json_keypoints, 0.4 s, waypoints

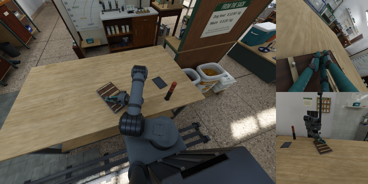R 481 291 44, 48 83 -29, 15 25 96, 14. Base. Camera 8 148 754, 54 -16 -83, -29 -96 0
{"arm": {"points": [423.4, 192.0, 79.1, 478.8, 286.8, 27.7, 483.8, 295.4, 60.2]}, "base": [0.0, 0.0, 0.000]}

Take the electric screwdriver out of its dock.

{"arm": {"points": [419.4, 183.6, 100.8, 474.8, 278.4, 49.5, 479.8, 286.9, 81.8]}}
